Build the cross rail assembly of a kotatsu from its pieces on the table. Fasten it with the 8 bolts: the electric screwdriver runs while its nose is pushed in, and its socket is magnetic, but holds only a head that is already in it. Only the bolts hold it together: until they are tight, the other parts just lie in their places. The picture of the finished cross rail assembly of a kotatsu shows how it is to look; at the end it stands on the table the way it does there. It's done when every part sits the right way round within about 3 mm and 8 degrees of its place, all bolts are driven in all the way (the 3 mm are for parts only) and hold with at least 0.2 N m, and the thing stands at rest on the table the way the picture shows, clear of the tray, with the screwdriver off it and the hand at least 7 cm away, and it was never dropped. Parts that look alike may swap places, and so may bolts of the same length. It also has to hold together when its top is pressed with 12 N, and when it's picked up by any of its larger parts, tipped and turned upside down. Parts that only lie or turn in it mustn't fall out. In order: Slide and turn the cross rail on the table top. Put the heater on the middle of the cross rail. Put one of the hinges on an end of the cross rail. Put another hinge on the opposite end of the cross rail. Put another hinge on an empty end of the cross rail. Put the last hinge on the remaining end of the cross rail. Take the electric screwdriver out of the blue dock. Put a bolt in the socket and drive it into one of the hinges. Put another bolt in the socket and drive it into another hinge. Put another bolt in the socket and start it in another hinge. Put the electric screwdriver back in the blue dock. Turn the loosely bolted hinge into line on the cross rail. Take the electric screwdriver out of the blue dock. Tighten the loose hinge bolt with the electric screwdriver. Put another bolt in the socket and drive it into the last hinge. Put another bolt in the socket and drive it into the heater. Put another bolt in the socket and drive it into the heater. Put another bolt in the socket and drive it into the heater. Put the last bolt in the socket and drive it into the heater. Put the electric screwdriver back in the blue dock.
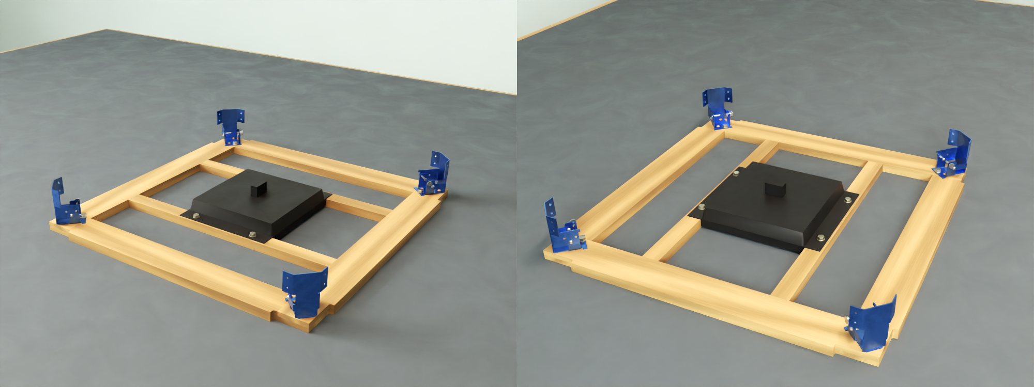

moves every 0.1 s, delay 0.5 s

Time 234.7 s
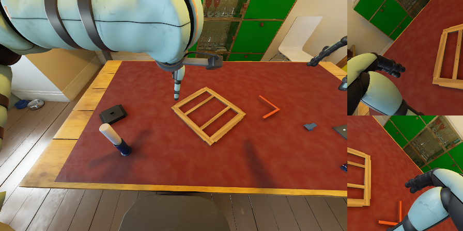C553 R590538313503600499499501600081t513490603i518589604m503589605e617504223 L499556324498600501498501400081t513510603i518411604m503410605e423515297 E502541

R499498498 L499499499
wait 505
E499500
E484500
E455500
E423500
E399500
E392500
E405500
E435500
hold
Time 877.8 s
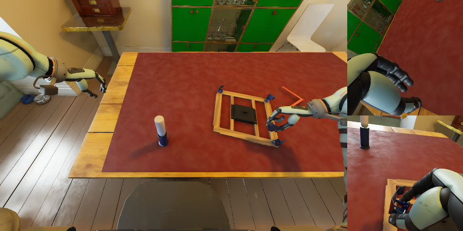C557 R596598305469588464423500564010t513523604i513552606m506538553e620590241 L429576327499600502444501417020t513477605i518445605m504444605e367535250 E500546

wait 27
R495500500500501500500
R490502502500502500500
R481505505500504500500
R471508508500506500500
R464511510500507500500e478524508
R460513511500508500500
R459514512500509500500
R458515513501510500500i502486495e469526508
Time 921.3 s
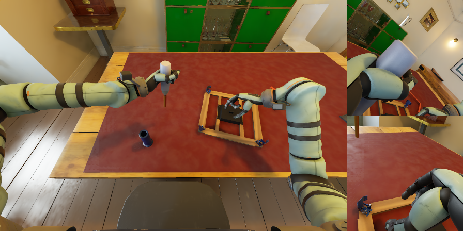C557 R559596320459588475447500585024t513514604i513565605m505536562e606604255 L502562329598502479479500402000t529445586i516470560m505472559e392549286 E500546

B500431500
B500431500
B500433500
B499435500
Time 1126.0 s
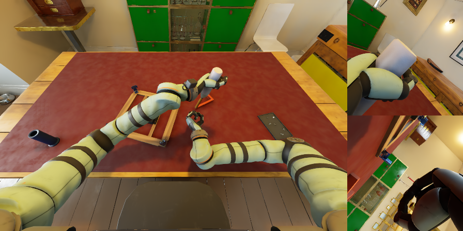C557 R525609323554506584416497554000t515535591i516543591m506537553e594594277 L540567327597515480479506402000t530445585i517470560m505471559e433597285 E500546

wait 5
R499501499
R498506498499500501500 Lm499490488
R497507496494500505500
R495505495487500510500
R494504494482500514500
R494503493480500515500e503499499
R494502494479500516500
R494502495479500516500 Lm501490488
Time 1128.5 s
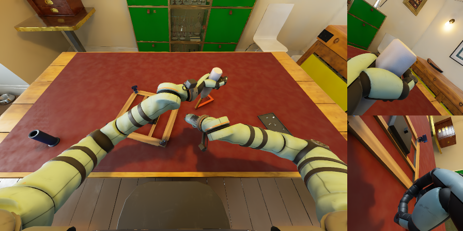C557 R519619317511596524421494561000t515535591i517543591m506537553e603588274 L540567327597515480479506402000t530445585i517470560m505471559e433597285 E500546

R500512498
R499508499 Lm499490488
R499504499 Lt499495497
hold
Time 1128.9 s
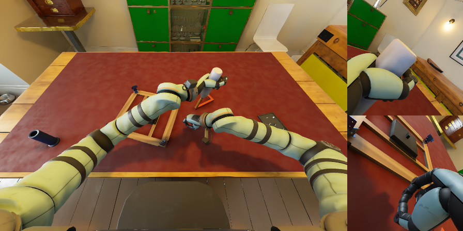C557 R518626316498600507422494562000t515536591i518543591m506537553e604590272 L540567327597515480479506402000t530445585i517470560m505471559e433597285 E500546

hold
hold
hold
Lm501490488
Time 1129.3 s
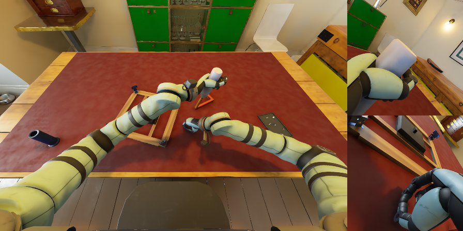C557 R518631316497600506422494562000t515536591i518543591m506537553e603592270 L540567327597515480479506402000t530445585i516470560m504471559e433597285 E500546

Rt500504497m500500501
Rt500500499i499499499m500499504
Rt500495500i499504500m500501506
Rt500493500i499507500m500501507 Li502493486
Rt500493500i499508501m500500505
R499499499t500496500i499504501m500499504
Rt500499500i499501500 Lt498496498
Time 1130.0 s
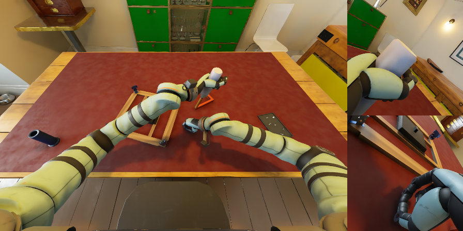C557 R518631316497600507422494562000t515536590i518543591m506537554e603592270 L540567327597515480479506402000t530445585i516470560m505471559e433597285 E500546

Ri499500500
hold
hold
R500495499
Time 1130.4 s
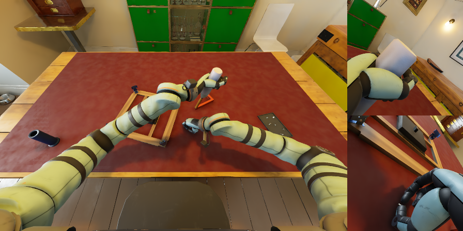C557 R518632316497600507422494562002t515529590i516550592m506537561e603592270 L540567327597515480479506402000t530445585i517470560m505471559e433597285 E500546

R500489499
R499485500
R499485499
R499488499
hold
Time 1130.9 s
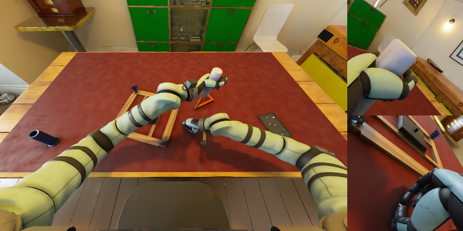C557 R518631316497600507422494562002t515529590i515550592m506537562e604592270 L540567327597515480479506402000t530445586i517470560m505471559e433597285 E500546

hold
hold
hold
hold
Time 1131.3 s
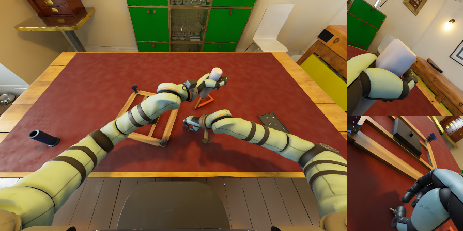C557 R518626316497600507422494562002t515529590i515550592m506537562e604589272 L540567327597515480479506402000t530445586i517470560m505471559e433597285 E500546

Lm499490487
hold
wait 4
Lm501489488
hold
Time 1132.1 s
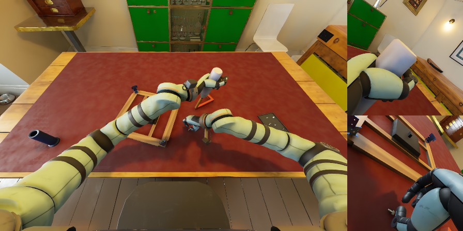C557 R518625316497600507422494562002t515529590i515550592m506537562e604589272 L540567327597515480479506402000t530445586i517470560m504471559e433597285 E500546

hold
hold
hold
hold
hold
hold
hold
hold
hold
hold
hold
hold
Lm499489488
hold
hold
hold
hold
hold
Lt498496497m501489488
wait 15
Lm499490488
hold
hold
Li501492486
hold
hold
Lm501489488
hold
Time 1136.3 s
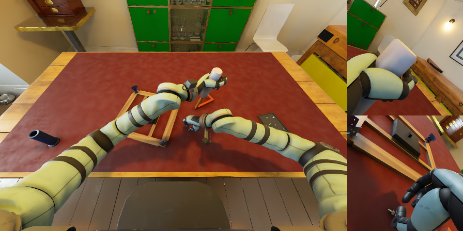C557 R518625316497600507422494562002t515529590i515550592m506537562e604589272 L540567327597515480479506402000t530445585i516470560m504471559e433597285 E500546

hold
Lt499495498
hold
hold
hold
Li502493486
hold
hold
hold
hold
hold
Lt498495496
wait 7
Lt499496498m499490488
hold
hold
Lt498496498
hold
hold
Lm501490488
hold
hold
hold
hold
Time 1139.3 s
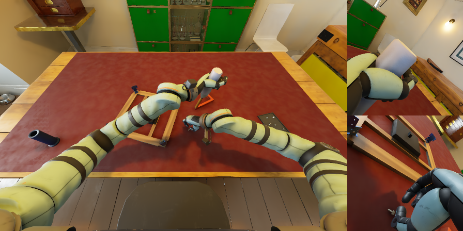C557 R518625316497600507422494562002t515529590i515550592m506537562e604589272 L540567327597515480479506402000t530445586i517470560m505471559e433597285 E500546

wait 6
R500501499499499499500
R500505499498498497500
R499508499497497497500
R498509499497496497500
R499507499498497497500
R500505499
R500504499
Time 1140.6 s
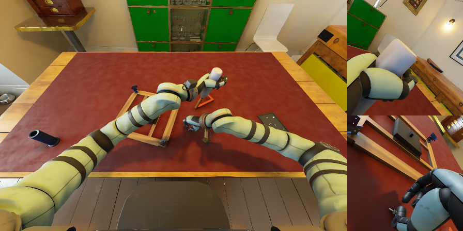C557 R518627316499600505421496561002t515529590i515550592m506537562e604589273 L540567327597515480479506402000t530445586i517470560m505471559e433597285 E500546

R500503499 Lm499490488
R499501499 Lt498496498
hold
hold
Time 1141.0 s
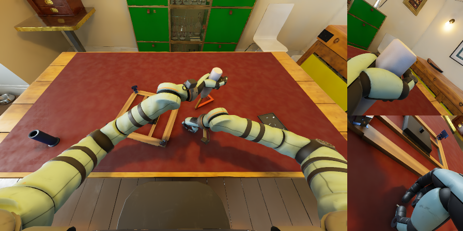C557 R518631316503600502418501558002t515529590i515550592m506537562e602589274 L540567327597515480479506402000t530445586i517470560m505471559e433597285 E500546

hold
hold
Lm501490488
hold
hold
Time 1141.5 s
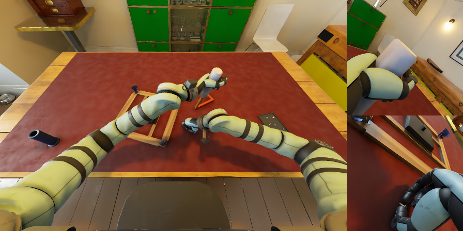C557 R518632316503600502418501558002t515529590i515550591m506537562e602589274 L540567327597515480479506402000t530445586i517470560m505471559e433597285 E500546

hold
hold
Ri499501501
Lt499496497
hold
hold
hold
hold
Ri499501502
hold
hold
Lt498496498
hold
hold
hold
hold
Lm499490488
Ri499502501
hold
hold
hold
hold
Lm501490488
hold
hold
hold
Ri499502501
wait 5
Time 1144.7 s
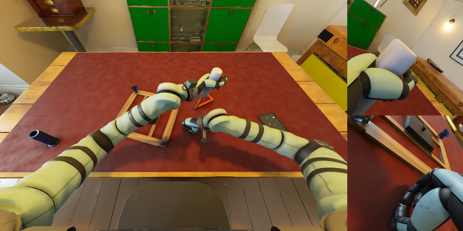C557 R518632316503600502418501558002t515529590i515550591m506537562e602589274 L540567327597515480479506402000t530445585i517470560m504471559e433597285 E500546

hold
Ri499502501
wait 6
Lm499490488
Ri499502502
hold
Rt500502500i500499501
Rt500502499i500498499
Rt500505498i501496498m500500498
Rt500505498i501495498m500500497 Lm501490488
Ri501496498
Rt500503499i500497499m500500497
Rm500500497
Rt500501500i500498500
Rt500502499i500497499m500500497
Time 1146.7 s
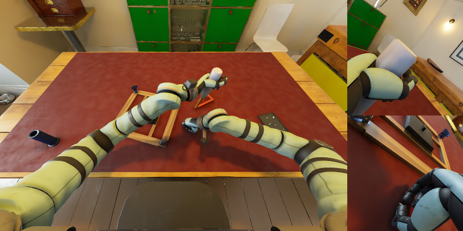C557 R518632316503600502418501558000t515532589i516548590m506537561e602589274 L540567327597515480479506402000t530445585i517470560m504471559e433597285 E500546

Rt501503499
Ri501496499m500500498 Li501492486
Rm500500498
hold
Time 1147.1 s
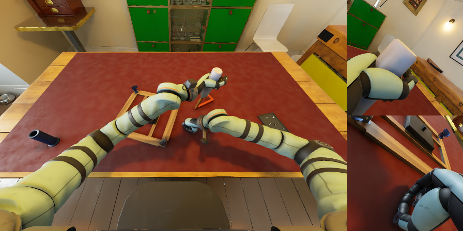C557 R518632316503600502418501558000t515534589i516546590m506537557e602589274 L540567327597515480479506402000t530445585i517470560m505471559e433597285 E500546

Rt500504498m500501498
R500498499t500505498i500496498
R500495499
R500489499
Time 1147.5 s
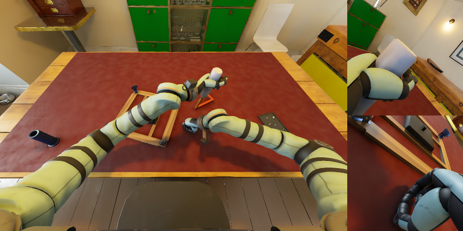C557 R518632316503600502418501558000t515534589i516545591m506537555e602589274 L540567327597515480479506402000t530445585i516470560m505471559e433597285 E500546

R500483499 Li502492486
R500478499
R501476500504498498500
R503478501508496496500 Lm500490488
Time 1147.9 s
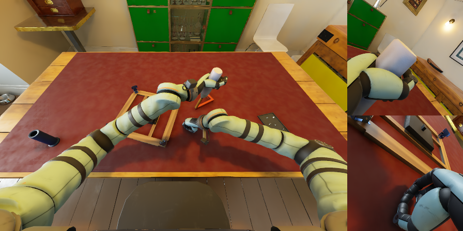C557 R518632316503600502418501558000t515534590i516545591m506538553e602589274 L540567327597515480479506402000t530445586i516470560m505471559e433597285 E500546

R504485501511495494500
R504493501513494493500
R504497501514493493500
R505499501515493493500
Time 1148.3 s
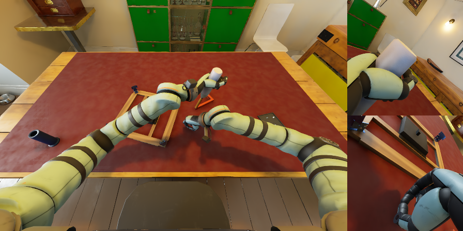C557 R518624316503600503418501557000t515534590i516545591m506538553e604584276 L540567327597515480479506402000t530445586i516470560m505471559e433597285 E500546

R505499501515494492500
R505498501514494492500t501504498
R506499501514493493500 Lt499495497
R506499501514493493500i501496497
